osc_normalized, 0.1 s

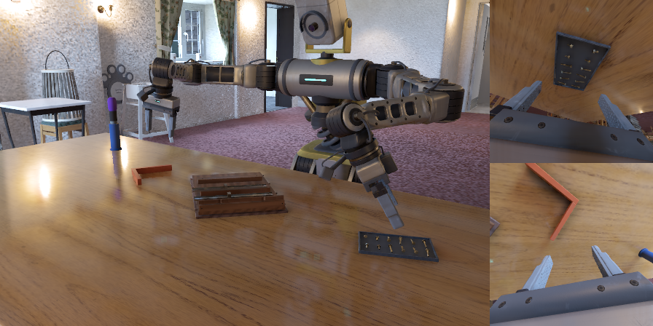R 392 -424 897, -6 -22 -97, 30 -94 19, 75. L 503 395 839, -19 46 -87, -92 -40 -1, 108. Base. Camera 1312 636 1151, -77 -59 -26, -61 79 0

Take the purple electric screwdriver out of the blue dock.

[-0.040, -0.137, 0.020, -0.041, -0.059, -0.191, -0.42, 0.000, 0.000, 0.000, 0.000, 0.000, 0.000, -0.96, 0.000, 0.000, 0.000]
